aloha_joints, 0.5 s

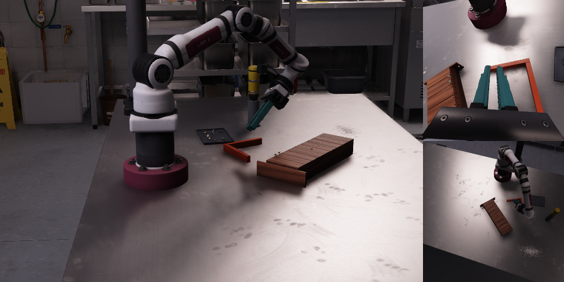R joints -35 63 67 -48 126 -18, 277 175 89, -60 -50 -62, -30 87 -40, 12. Camera 49 -1636 621, 6 95 -30, 100 -6 -1
[-0.610, 1.107, 1.162, -0.836, 2.202, -0.306, 0.15]

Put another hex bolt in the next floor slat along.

[-0.686, 0.800, 1.575, -0.301, 1.486, 0.525, 0.15]
